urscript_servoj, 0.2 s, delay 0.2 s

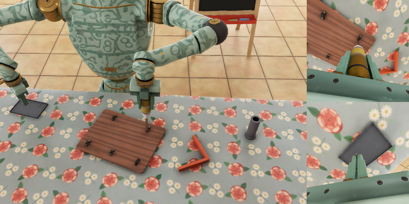R joints 67 80 -76 124 104 -92 -64, 376 -357 62, -2 5 -100, -71 -71 -2, 2. L joints 113 47 -105 114 123 -97 94, 467 206 171, 1 0 -100, 0 100 0, 37. Torso joints 261. Base. Camera 1279 308 1012, -70 -6 -71, -8 100 -1
servoj([1.1773, 1.3890, -1.3243, 2.1571, 1.8186, -1.6006, -1.1087]) # right
rq_move(251) # right
servoj([1.9680, 0.8288, -1.8290, 1.9878, 2.1532, -1.6884, 1.6441]) # left
rq_move(170) # left
set_torso([0.261])
set_base([0.000, 0.000, 0.0000])

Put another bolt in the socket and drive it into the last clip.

servoj([1.3034, 1.2405, -1.3639, 2.1193, 1.9730, -1.6469, -0.3130]) # right
rq_move(254) # right
servoj([1.9592, 0.8303, -1.8290, 1.9868, 2.1440, -1.6806, 1.6387]) # left
rq_move(193) # left
set_base([0.000, 0.000, -0.0001])
